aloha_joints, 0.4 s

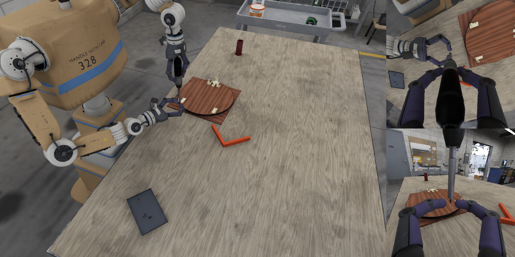R joints 27 19 -70 93 7 2 121, 407 85 129, 50 87 0, 87 -50 0, 14, tips 0 -16 130, 0 15 131. L joints 129 0 -113 86 -69 36 64, 404 79 267, 4 0 -100, 36 93 2, 24, tips 0 20 146, 0 -20 146. Torso joints 475. Base. Camera 762 -677 824, -25 65 -71, 93 37 1
[2.248, 0.004, -1.977, 1.504, -1.212, 0.632, 1.119, 0.19, 0.000, 0.020, 0.146, 0.000, -0.020, 0.146, 0.464, 0.334, -1.224, 1.618, 0.121, 0.041, 2.103, 0.11, 0.000, -0.016, 0.130, 0.000, 0.015, 0.131, 0.475, 0.000, 0.000, 0.000]

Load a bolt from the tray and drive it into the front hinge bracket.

[2.245, 0.032, -1.975, 1.543, -1.207, 0.614, 1.113, 0.07, 0.000, -0.004, 0.135, 0.000, 0.015, 0.128, 0.451, 0.419, -1.224, 1.688, 0.112, 0.059, 2.078, 0.11, 0.000, -0.016, 0.130, 0.000, 0.015, 0.130, 0.475, 0.000, 0.000, 0.000]
